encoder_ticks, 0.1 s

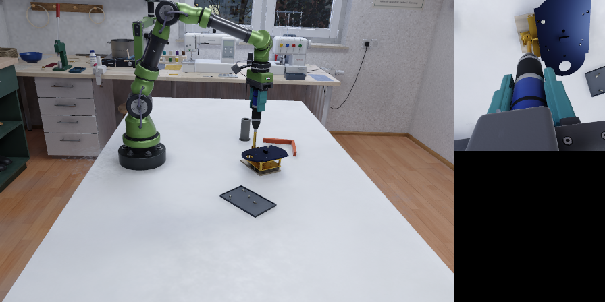R joints -8 15 -10 94 -22 85 -53, 407 -3 218, 0 0 -100, 44 -90 0, 35. Camera 222 -1189 571, 7 91 -41, 100 -5 4
1959,2214,1934,3122,1801,3010,1441,35

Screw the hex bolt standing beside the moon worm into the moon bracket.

1960,2217,1935,3130,1807,2996,1446,0
